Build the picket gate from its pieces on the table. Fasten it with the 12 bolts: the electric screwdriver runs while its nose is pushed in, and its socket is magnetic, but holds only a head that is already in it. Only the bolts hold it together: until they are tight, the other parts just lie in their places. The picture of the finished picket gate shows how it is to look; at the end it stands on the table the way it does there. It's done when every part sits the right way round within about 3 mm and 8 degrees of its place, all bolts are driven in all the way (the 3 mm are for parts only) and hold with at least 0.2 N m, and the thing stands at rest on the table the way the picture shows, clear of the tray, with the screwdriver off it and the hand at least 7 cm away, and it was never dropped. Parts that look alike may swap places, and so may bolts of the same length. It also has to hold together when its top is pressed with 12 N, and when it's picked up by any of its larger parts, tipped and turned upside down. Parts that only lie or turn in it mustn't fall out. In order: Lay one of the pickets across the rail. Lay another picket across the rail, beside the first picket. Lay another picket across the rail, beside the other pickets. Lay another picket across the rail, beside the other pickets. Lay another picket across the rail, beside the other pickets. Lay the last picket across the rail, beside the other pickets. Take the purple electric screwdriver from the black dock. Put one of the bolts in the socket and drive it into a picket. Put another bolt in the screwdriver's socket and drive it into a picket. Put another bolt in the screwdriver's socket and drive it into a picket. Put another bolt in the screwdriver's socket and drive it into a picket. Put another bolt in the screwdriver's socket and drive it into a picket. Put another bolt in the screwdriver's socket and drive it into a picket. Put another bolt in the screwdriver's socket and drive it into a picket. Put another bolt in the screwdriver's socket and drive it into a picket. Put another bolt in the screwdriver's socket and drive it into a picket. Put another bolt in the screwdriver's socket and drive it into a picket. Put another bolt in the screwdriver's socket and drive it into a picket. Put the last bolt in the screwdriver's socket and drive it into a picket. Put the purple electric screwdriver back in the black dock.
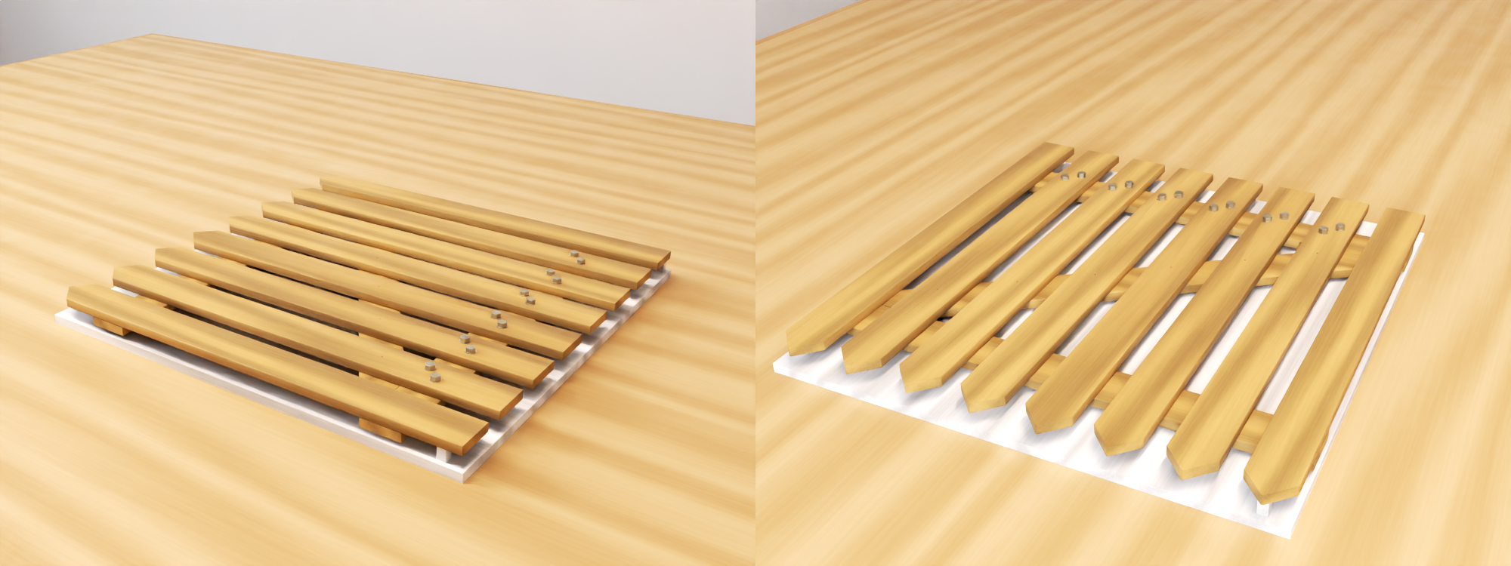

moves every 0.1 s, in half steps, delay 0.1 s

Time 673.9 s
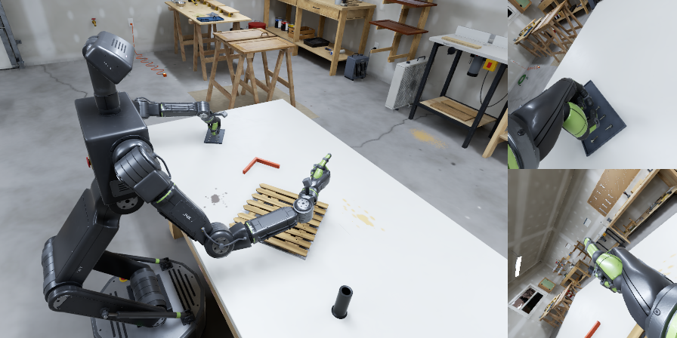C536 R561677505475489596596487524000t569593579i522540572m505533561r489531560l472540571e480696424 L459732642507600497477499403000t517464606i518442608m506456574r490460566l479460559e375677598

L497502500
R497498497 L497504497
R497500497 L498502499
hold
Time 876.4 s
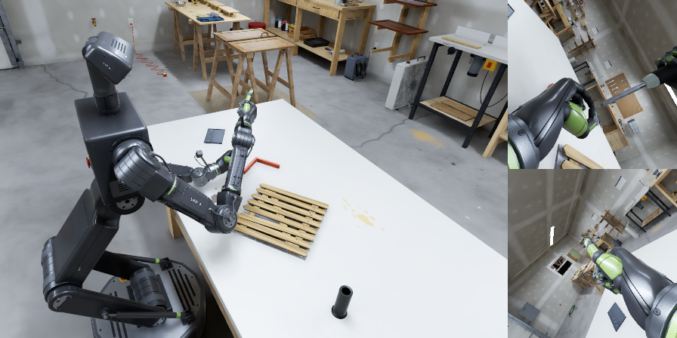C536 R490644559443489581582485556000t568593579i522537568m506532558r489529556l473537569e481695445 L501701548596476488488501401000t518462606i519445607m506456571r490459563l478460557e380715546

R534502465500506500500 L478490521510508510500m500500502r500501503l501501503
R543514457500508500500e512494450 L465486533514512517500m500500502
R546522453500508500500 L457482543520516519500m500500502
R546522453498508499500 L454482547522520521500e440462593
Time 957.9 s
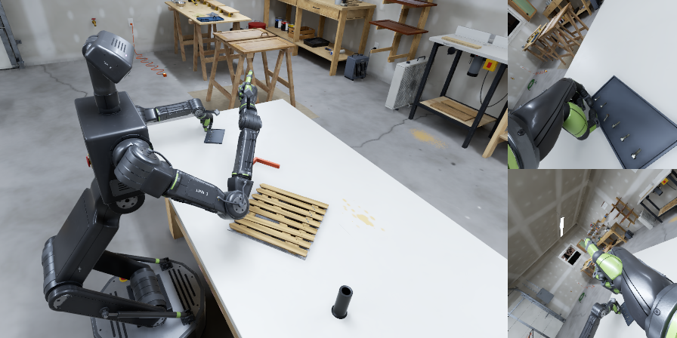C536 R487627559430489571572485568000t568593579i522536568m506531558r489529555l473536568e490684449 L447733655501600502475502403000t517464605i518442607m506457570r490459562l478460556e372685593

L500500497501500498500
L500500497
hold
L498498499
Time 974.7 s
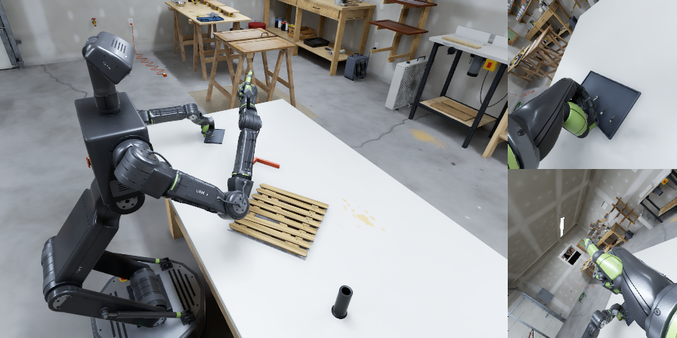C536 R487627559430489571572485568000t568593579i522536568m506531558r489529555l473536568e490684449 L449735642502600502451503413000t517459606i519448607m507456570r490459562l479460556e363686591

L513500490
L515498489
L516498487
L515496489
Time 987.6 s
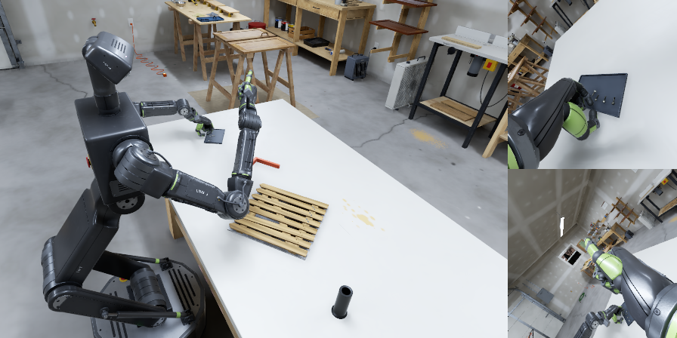C536 R487627559430489571572485568000t568593579i522536568m506531558r489529555l473536568e490684450 L444733640503600500418502443001t517465606i518441608m506457574r490460566l479461559e353676596

L490494490498536499500
R498496499 L492494488497536500500
L493494489500536500500
L493494486500538500500
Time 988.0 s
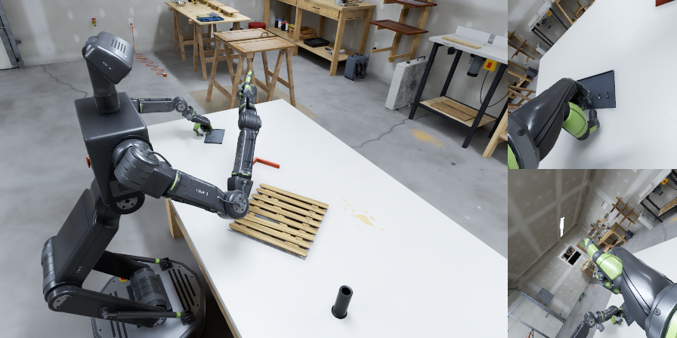C536 R487627560430489571572485568000t568593579i522536568m506531558r489529555l473536568e490684450 L443733638503600498407502464001t517465606i518441608m506457574r490460566l479461559e352673597

L492494488498538499500
L493492489498538499500
L492494488500536500500
L493494486500536500500
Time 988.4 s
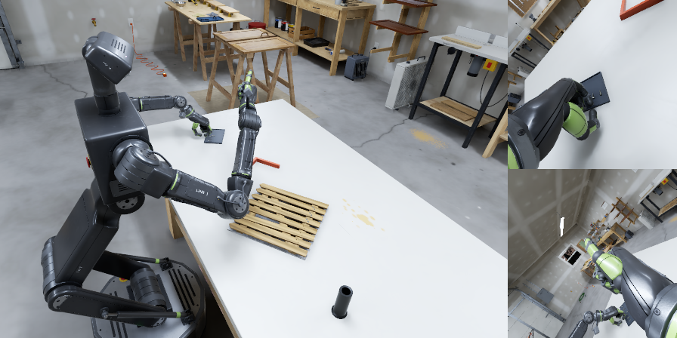C536 R487627560430489571572485568000t568593579i522536568m506531558r489529555l473536568e490684450 L441732636502600497400502495001t517465606i518441608m506457574r490460566l479461559e353673597

R497498497 L493496486497538500500
L495494488497538500500
R498496499 L495494488500538500500
R498496499 L493494486500538500500
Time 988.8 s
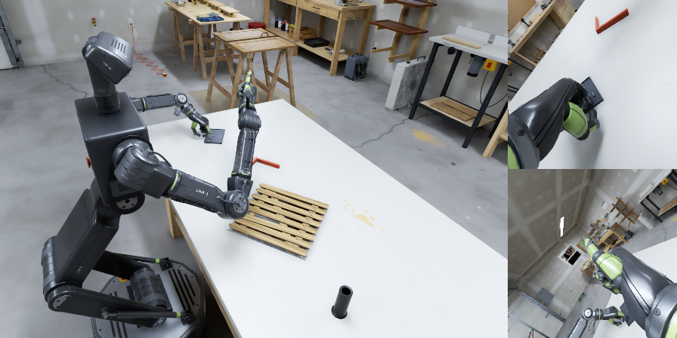C536 R487627560430489571572485568000t568593579i522536568m506531558r489529555l473536568e490684450 L440731634502600495402503519001t517465606i518441608m506457574r490460566l479461559e356674598

L492494488498536499500
L492494488498536499500
L493496489500534500500
L495494491500530500500
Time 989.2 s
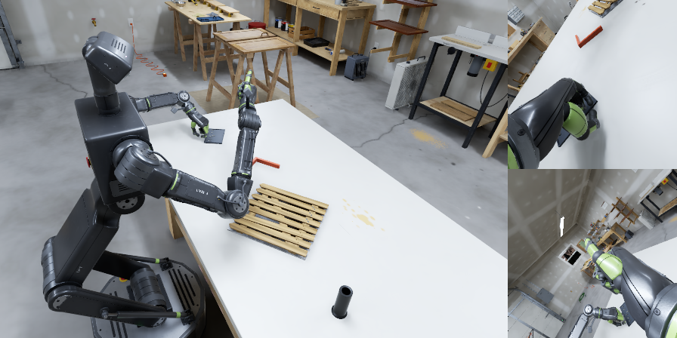C536 R487627560430489571572485568000t568593579i522536568m506531558r489529555l473536568e490684450 L439731631501600494411504545001t517465606i518441608m506457574r490460566l479461559e362675598

R498496499 L495496491499524502500
L495496493499516502500
L498496496
hold
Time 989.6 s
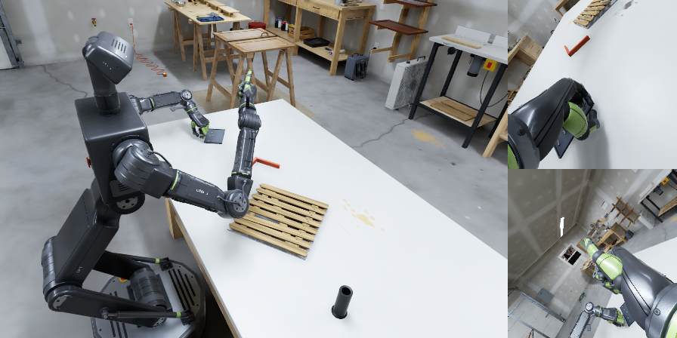C536 R487627560430489571572485568000t568593579i522536568m506531558r489529555l473536568e490684451 L438730630500600493419504558001t517465606i518441608m506457574r490460566l479461559e367675599

hold
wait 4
B500501499
B499508493
B498520484
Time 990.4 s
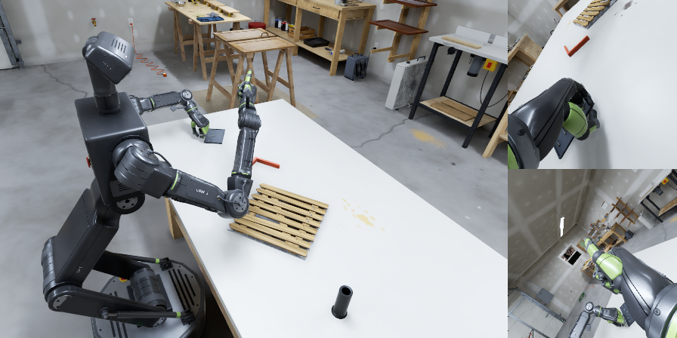C536 R487627560431489571572485568000t568593579i522536568m506531558r489529555l473536568e489684451 L438730630500600493419504558001t517465606i518441608m506457574r490460566l479461559e367675600

B496532473
B495542465
B495549460
B495553457
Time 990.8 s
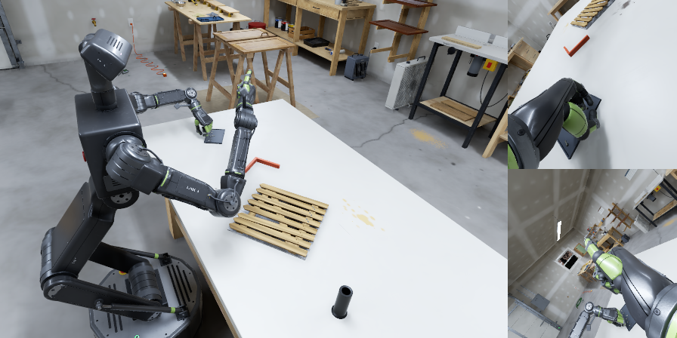C536 R485627564437489577578485561000t568593579i522536568m506531558r489529555l473536568e477684456 L443730638499600493424504565001t517465606i518441608m506457574r490460566l479461559e370675616

B495553456
B496550458
B496544463
B497535470
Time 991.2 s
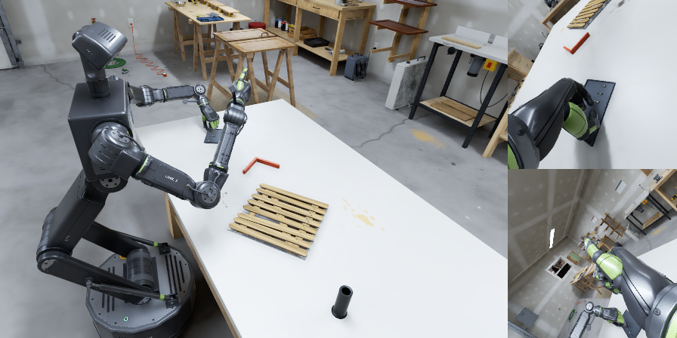C536 R483627571447489584585485551000t568593579i522536568m506531558r489529555l473536568e462684463 L451731649498600493433504574001t517465606i518441608m506457574r490460566l479461559e376675636

B497524479
B499512490
hold
hold
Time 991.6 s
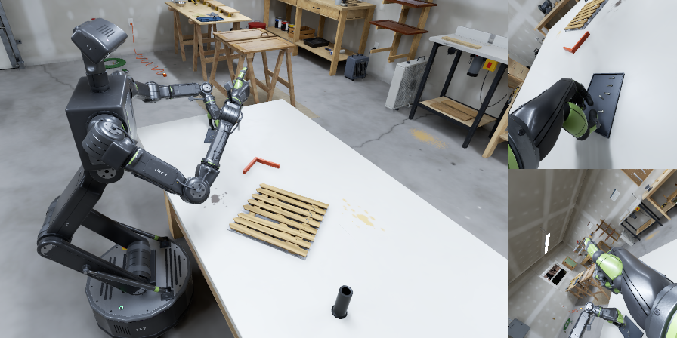C536 R483627573452489587587485547000t568593579i522536568m506531558r489529555l473536568e457684465 L455731653498600493437504578001t517465606i518441608m506457574r490460566l479461559e378675642

hold
hold
hold
hold
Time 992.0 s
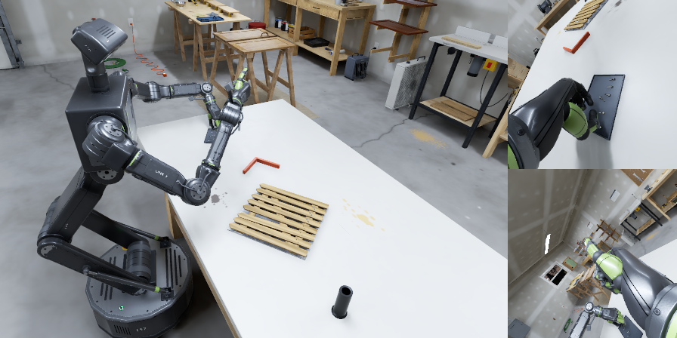C536 R484627572452489587587485547000t568593579i522536568m506531558r489529555l473536568e458684466 L455730652498600494437503577001t517465606i518441608m506457574r490460566l479461559e378675641

hold
hold
hold
hold
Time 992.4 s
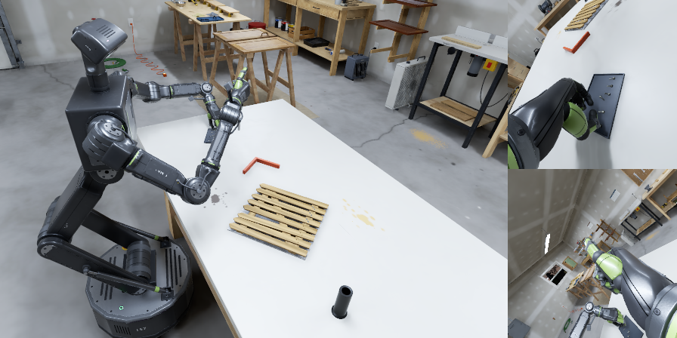C536 R483627573452489587587485547000t568593579i522536568m506531558r489529555l473536568e458684466 L455731653498600493437504577001t517465606i518441608m506457574r490460566l479461559e378675642

hold
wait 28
L497498497
L494504498
L492508501
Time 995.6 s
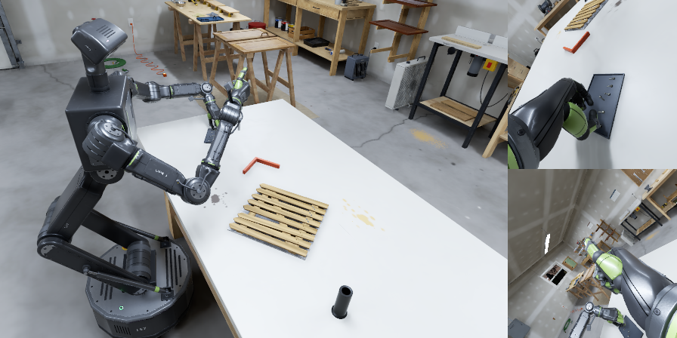C536 R483627573452489587587485547000t568593579i522536568m506531558r489529555l473536568e458684466 L455731653498600493437504577001t517465606i518441608m506457574r490460566l479461559e378675642

L492508501501498498500
L496506499
L497502497
L498502499
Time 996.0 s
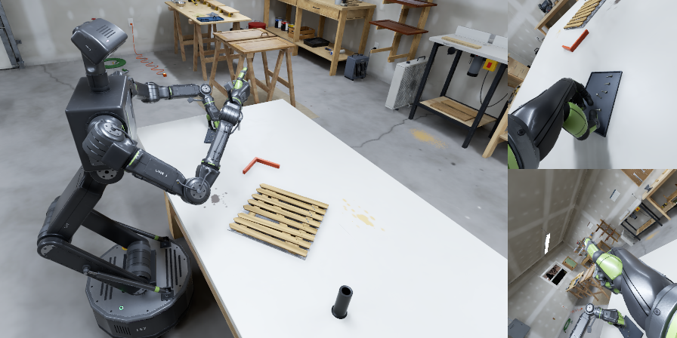C536 R483627573452489587587485547000t568593579i522536568m506531558r489529555l473536568e458684466 L454733653499600494436504577001t517465606i518441608m506457574r490460566l479461559e377676641

hold
L498500496
hold
L497498497
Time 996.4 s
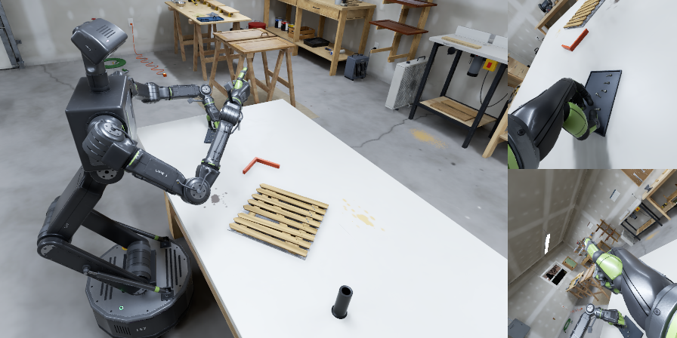C536 R483627573452489587587485547000t568593579i522536568m506531558r489529555l473536568e458684466 L454734653498600494436504577001t517465606i518441608m506457574r490460566l479461559e377676641

L498498499
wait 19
L497498497
L495500493
L495504493
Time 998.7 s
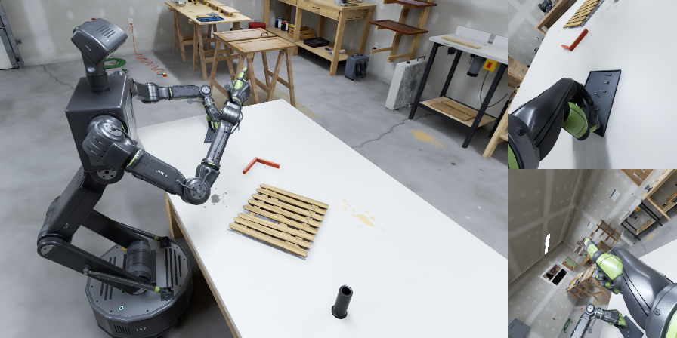C536 R483627573452489587587485547000t568593579i522536568m506531558r489529555l473536568e458684466 L453734653498600494436504577001t517465606i518441608m506457574r490460566l479461559e377676641

L497506497
L498508499
L500508497
L498508496
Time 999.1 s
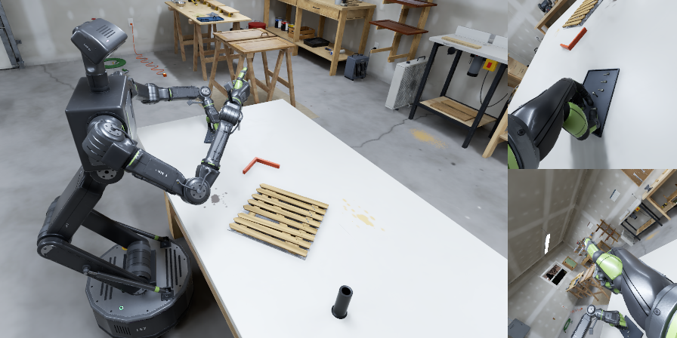C536 R483627573452489587587485547000t568593579i522536568m506531558r489529555l473536568e458684466 L453737653499600494436504577001t517465606i518441608m506457574r490460566l479461559e377677641

L498506496
L498496499
L498496499
hold
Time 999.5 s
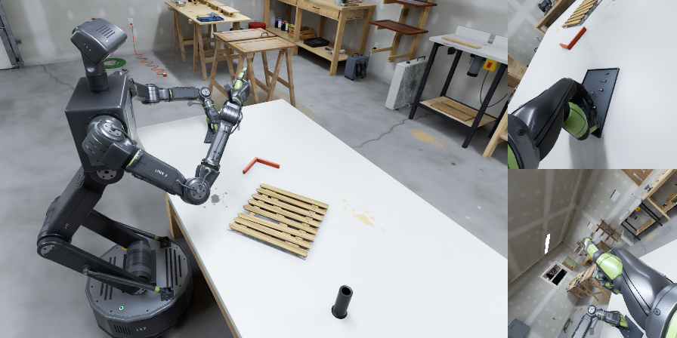C536 R483627573452489587587485547000t568593579i522536568m506531558r489529555l473536568e458684466 L453737653499600494436504577001t517465606i518441608m506457574r490460566l479461559e377677640

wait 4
L497498497t500500501
L497500497
L497504497
hold
L498506496t500497501i500505500
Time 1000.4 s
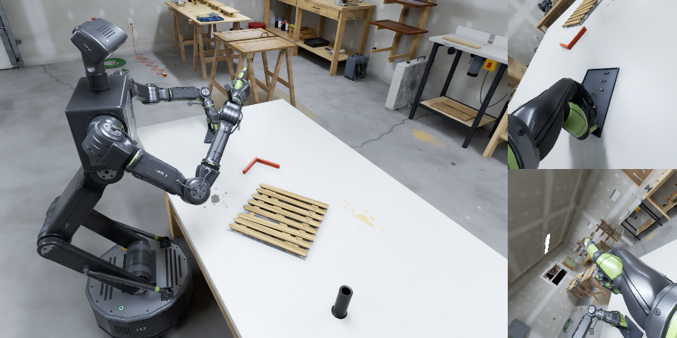C536 R483627572452489587587485547000t568593579i522536568m506531558r489529555l473536568e458684466 L453737653499600494436504577001t517464606i518441608m506457574r490460566l479461559e377677640

hold
Li500505500
Lt500499500i500504500
L497504497i500504500
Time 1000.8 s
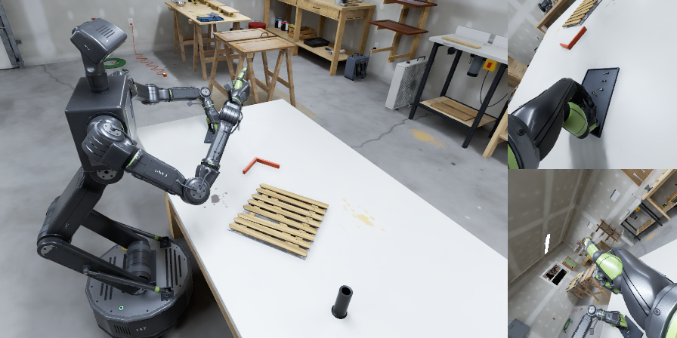C536 R483627572452489587587485547000t568593579i522536568m506531558r489529555l473536568e458684466 L453737653499600494436504577000t517461606i519445607m506457574r490460566l479461559e377678640

Lt500498500
L497504497t500501500i500501500
Lt501498499i501502499m500500498r500500498l500500499
Lt501496497i501504497m500500497r500500497l500500497
